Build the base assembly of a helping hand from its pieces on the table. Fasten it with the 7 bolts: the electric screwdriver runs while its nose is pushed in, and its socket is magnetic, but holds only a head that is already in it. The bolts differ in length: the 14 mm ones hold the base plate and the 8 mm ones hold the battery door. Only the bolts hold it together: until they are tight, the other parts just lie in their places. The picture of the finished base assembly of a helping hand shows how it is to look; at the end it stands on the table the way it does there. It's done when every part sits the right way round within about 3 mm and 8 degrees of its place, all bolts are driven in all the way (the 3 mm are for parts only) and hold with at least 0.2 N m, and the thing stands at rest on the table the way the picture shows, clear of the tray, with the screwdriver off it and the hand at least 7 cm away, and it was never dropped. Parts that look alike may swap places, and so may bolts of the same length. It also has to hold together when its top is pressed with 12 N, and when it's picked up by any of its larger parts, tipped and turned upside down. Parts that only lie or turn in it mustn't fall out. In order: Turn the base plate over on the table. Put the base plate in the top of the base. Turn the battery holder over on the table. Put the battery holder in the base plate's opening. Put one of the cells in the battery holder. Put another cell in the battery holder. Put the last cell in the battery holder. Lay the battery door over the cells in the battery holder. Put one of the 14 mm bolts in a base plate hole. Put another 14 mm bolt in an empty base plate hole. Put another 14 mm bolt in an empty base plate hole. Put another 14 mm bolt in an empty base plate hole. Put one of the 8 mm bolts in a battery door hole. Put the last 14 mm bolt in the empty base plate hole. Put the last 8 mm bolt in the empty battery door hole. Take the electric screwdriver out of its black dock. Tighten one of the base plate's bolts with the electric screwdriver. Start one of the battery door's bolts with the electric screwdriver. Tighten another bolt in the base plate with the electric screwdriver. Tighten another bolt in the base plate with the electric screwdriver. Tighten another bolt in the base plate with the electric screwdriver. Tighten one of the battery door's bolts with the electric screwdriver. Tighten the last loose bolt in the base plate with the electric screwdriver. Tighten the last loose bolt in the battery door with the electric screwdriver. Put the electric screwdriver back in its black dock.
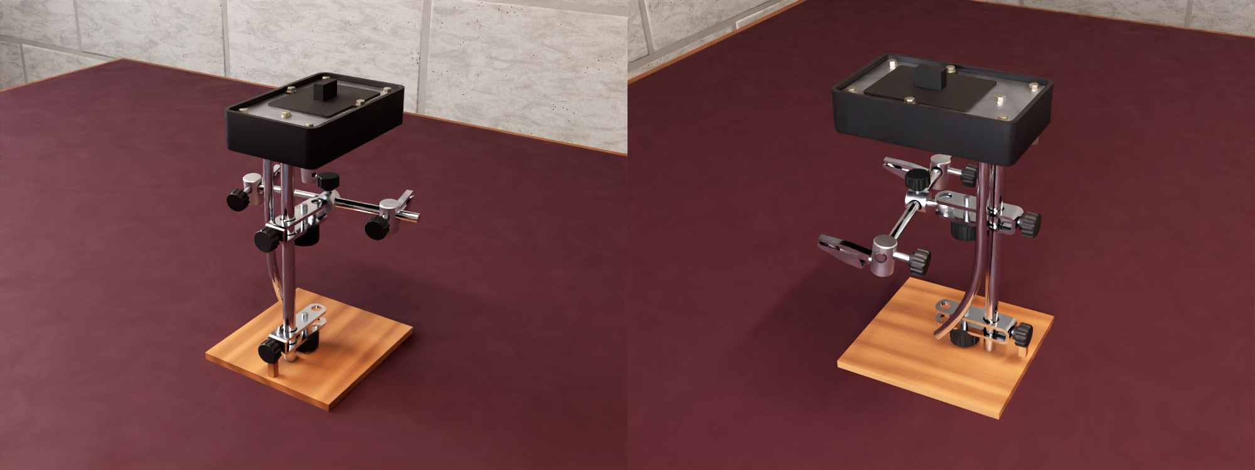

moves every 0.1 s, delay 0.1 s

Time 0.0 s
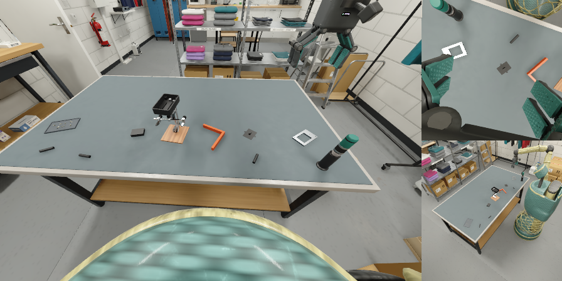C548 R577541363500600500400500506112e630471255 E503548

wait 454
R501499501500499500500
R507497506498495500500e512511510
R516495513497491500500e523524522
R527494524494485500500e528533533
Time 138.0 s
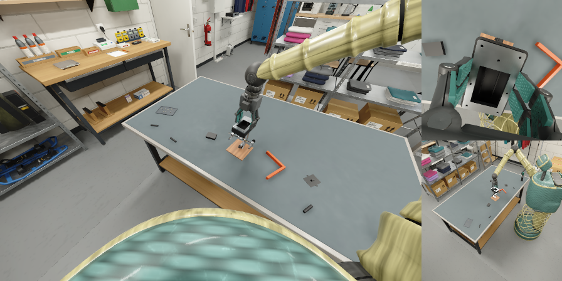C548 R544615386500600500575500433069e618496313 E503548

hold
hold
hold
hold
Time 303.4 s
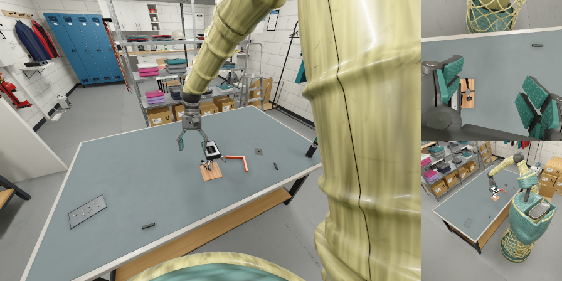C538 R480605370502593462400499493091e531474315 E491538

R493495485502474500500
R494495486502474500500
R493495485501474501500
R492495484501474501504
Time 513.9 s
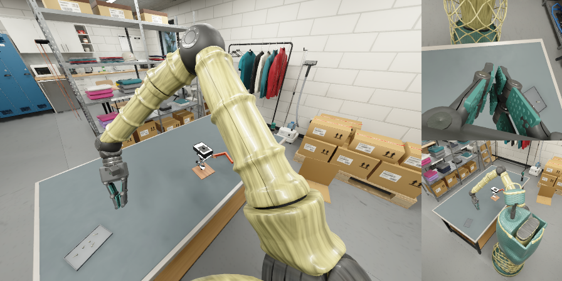C533 R416622335520580444406499465006e498501357 E463532

R535471528488514497500e554502518
R536475529488515497500
R538478531488515498500
R539480532488514499500e557510516
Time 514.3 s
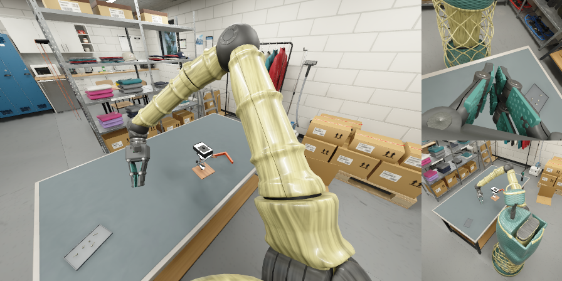C533 R431609347509569428401500487006e522500364 E463532

R538483532488514499500
R537487535488514500500
R536492535488514501500
R535495535489514501500e550521510
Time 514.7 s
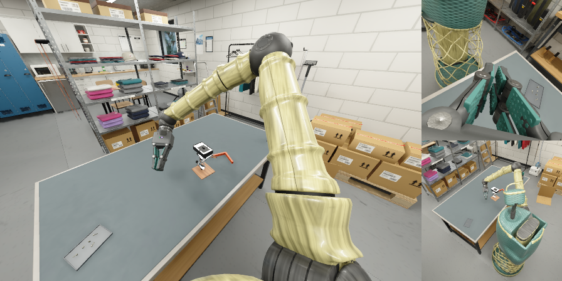C533 R448601362492555417400500509006e546505370 E463532

R535495537489514502500
R536498539489514503500
R536503538490513503500
R533507536491513503500
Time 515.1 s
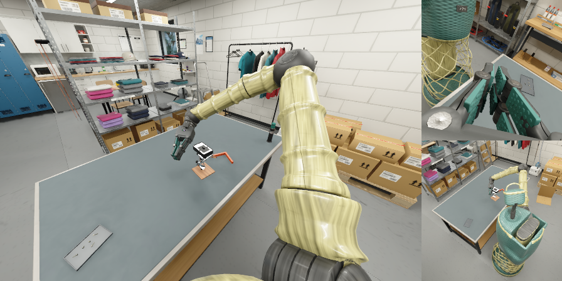C533 R464600378471540413405500531006e568515374 E463532

R530509535491513504500e535529505
R529510536491512504500
R529512538491512505500
R529511538492513505500e531534502
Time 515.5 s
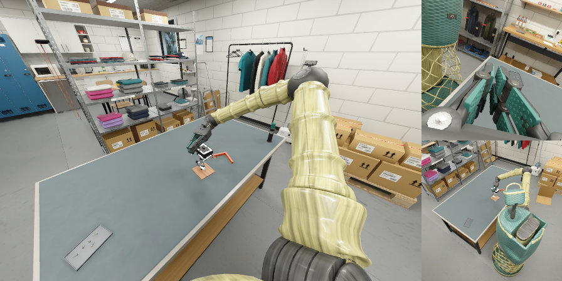C533 R478603395453525416413500549006e583527375 E463532

R531510537492513505500e534537500
R534511536492513506500
R534514536493513507500
R533516536493512507500
